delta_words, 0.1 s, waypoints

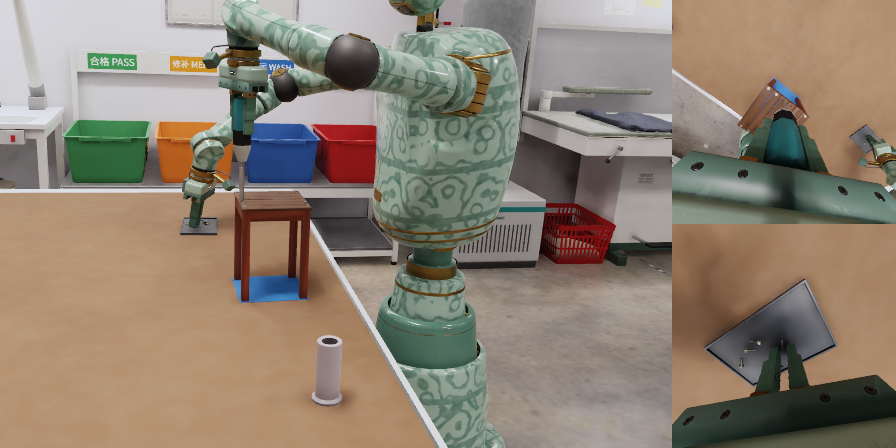R -354 570 1888, -17 98 3, -20 0 -98, 11. L -175 235 1448, 0 100 0, -63 0 78, 34. Base. Camera 588, 1 28 96, 100 -5 0

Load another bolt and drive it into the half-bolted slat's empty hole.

R right 1 up 9 tipnear 1 cw 4 open 3 L down 1 tipaway 0 close 34 B500500500
